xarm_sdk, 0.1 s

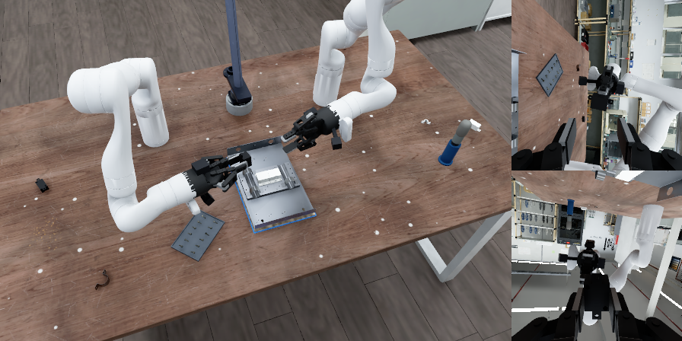R 439 -144 221, -22 98 -1, -97 -22 -14, 26. L 424 19 238, 20 -96 -18, 4 -18 98, 46. Camera 1131 -337 1096, -58 21 -78, 32 95 1
right.set_servo_cartesian([439.3, -144.1, 220.7, -95.1, 81.8, 7.7])
right.set_gripper_position(260)
left.set_servo_cartesian([424.3, 18.8, 237.8, 100.5, 0.1, 11.9])
left.set_gripper_position(454)

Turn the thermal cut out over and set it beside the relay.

right.set_servo_cartesian([441.4, -97.3, 222.4, -30.1, 83.4, 71.7])
right.set_gripper_position(13)
left.set_servo_cartesian([424.0, 18.9, 237.5, 100.1, -0.1, 11.8])
